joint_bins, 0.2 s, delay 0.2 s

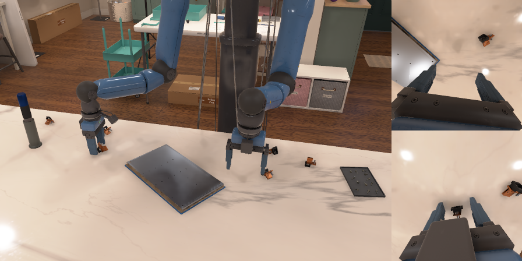R joints 36 6 92 0 -98 49, 400 -449 20, 0 0 -100, -100 -9 0, 62. L joints -14 12 97 0 -110 14, 492 111 93, 0 0 -100, 0 100 0, 94. Torso joints 688. Camera 1369 166 747, -83 -20 -52, -24 97 0

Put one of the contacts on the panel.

128 128 128 128 128 128 60 128 128 128 128 128 128 255 128
